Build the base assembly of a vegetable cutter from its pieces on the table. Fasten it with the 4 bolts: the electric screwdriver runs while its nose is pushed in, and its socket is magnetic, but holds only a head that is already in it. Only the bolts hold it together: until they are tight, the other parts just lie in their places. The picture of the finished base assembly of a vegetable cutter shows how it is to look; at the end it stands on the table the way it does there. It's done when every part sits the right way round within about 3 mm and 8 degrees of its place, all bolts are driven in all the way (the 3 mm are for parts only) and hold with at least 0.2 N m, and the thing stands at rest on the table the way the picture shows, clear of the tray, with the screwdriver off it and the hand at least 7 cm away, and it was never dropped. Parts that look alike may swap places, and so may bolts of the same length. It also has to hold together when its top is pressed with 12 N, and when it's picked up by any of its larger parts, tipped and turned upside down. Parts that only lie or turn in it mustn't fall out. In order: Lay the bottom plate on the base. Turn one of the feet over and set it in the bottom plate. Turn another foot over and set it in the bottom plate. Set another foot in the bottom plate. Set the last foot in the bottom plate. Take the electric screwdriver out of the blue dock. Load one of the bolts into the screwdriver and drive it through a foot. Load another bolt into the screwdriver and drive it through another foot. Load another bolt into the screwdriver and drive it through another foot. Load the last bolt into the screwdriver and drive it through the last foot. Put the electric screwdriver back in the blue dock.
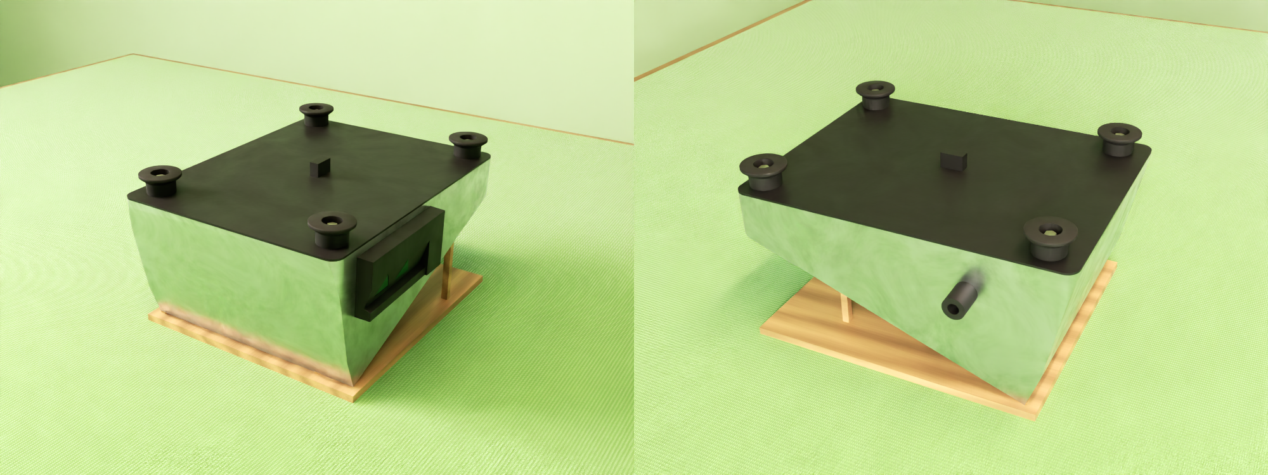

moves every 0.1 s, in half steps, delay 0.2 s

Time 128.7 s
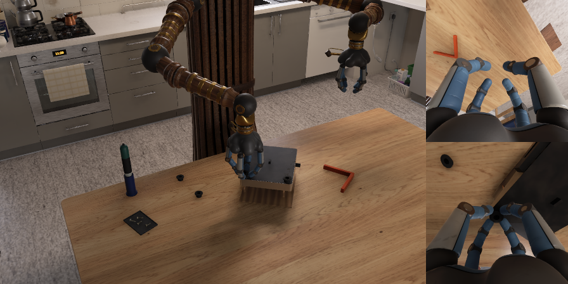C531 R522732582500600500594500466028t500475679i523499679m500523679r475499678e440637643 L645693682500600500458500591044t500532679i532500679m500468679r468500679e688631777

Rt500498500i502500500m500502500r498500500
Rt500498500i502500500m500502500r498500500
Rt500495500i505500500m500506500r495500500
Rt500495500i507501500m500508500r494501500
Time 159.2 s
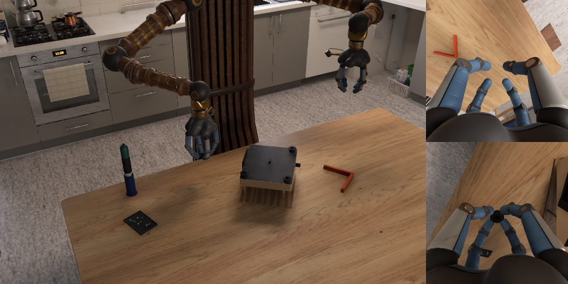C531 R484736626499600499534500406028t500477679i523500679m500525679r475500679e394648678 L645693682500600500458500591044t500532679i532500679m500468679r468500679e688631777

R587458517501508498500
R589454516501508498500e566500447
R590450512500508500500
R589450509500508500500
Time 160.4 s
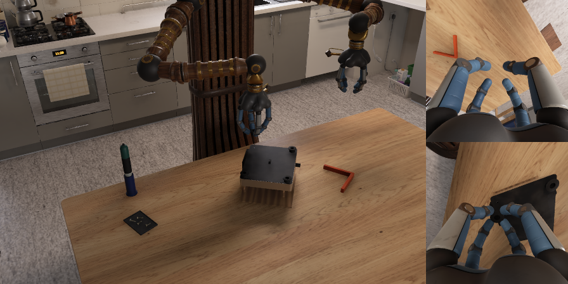C531 R535716634498600500517500401028t500477679i523500679m500525679r475500678e433650651 L645693682500600500458500591044t500532679i532500679m500468679r468500679e688631777

hold
hold
Ri488500495
hold
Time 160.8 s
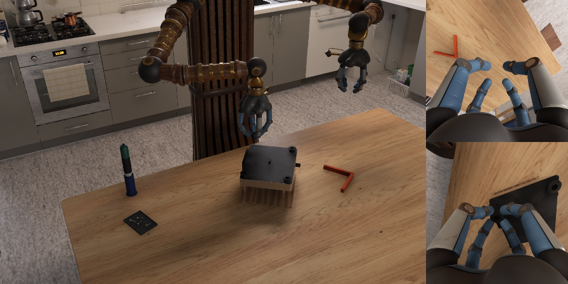C531 R536718634499600499517500401028t500477679i523500679m500525679r475500678e433651651 L645693682500600500458500591044t500532679i532500679m500468679r468500679e688631777

hold
hold
Ri488501494
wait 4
Rm501489495r510499495
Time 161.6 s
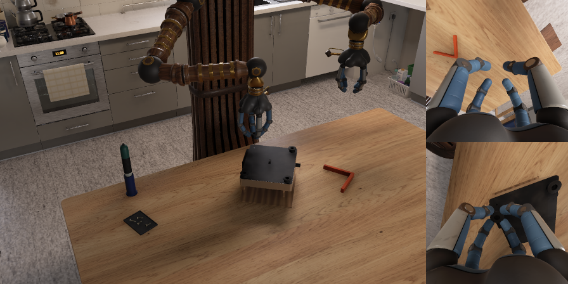C531 R536718634499600499517500401028t500477679i523499680m500525679r476500678e433651651 L645693682500600500458500591044t500532679i532500679m500468679r468500679e688631777

R499508502e502498499
R499522504
R497534503
R498540501
R498536501r510500495
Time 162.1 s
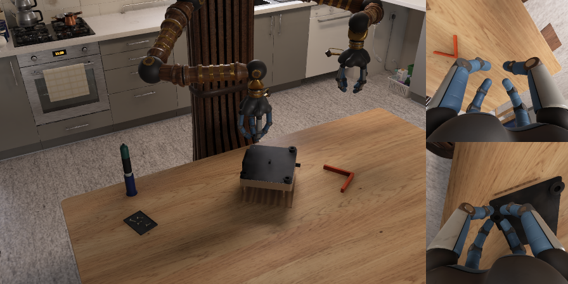C531 R536722634499600500517500401028t500477679i523499680m500525679r476500678e433652652 L645693682500600500458500591044t500532679i532500679m500468679r468500679e688631777

R499526502
R499520502
R497518503
R497510503
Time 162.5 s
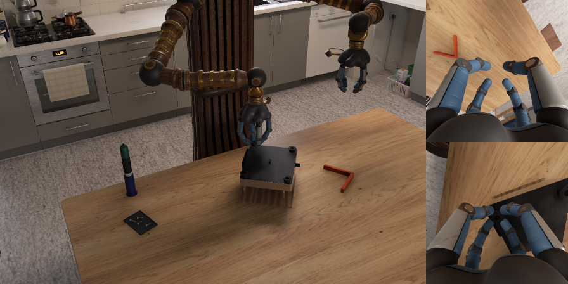C531 R536729634499600500517500401028t500477679i523499680m500525679r476500678e434656654 L645693682500600500458500591044t500532679i532500679m500468679r468500679e688631777

R498502501
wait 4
Rt500505498i492500496m500493497r506500497
Rt500501499i498500499m500498499r502500499
Rt500499500i501500500m500501500r499500500
Rt500499500i501500500m500501500r499500500
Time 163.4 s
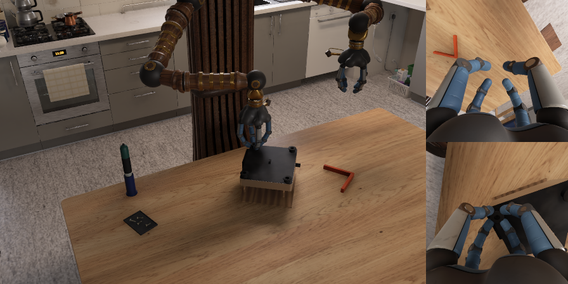C531 R536731634499600499517500401028t500477679i524499680m500525679r475500678e434657655 L645693682500600500458500591044t500532679i532500679m500468679r468500679e688631777

Rt500498500i502500500m500502500r498500500
Rt500497500i502500500m500502500r498500500
Rt500493499i508500499m500506499r493500499
Rt500493499r493500500
